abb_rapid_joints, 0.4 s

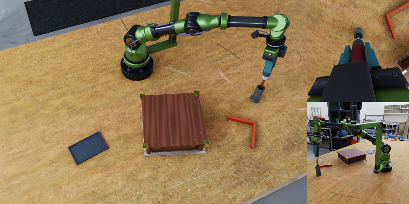R joints -40 54 29 32 -60 105 -9, 413 446 227, 15 11 -98, 51 -86 -2, 33. Camera 943 -341 1097, -53 24 -81, 41 91 1
MoveAbsJ [-39.5,53.9,29.2,32.3,-59.7,105.0,-9.2], vmax, fine, tool0;
g_MoveTo 33.4;

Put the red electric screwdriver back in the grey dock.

MoveAbsJ [-39.9,55.4,29.0,32.2,-59.4,104.2,-8.6], vmax, fine, tool0;
g_MoveTo 22.9;
